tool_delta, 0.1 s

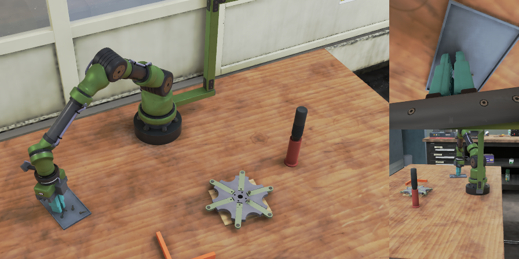R -380 1274 1028, 8 100 -3, 34 0 94, 9. Camera 1290, 2 68 74, 100 -3 0

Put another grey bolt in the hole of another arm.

R500500501500500500491
